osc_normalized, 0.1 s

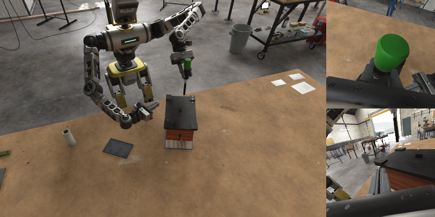R 517 -29 195, -26 96 -6, 97 26 0, 2. L 565 124 372, 78 -14 -61, -17 -98 0, 29. Base. Camera 1238 -380 960, -62 34 -71, 48 88 0

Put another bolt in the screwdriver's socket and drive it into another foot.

[0.000, 0.000, 0.000, 0.000, 0.000, 0.000, 0.94, -0.035, -0.124, 0.009, 0.000, 0.000, 0.000, 1.00, 0.000, 0.000, 0.000]
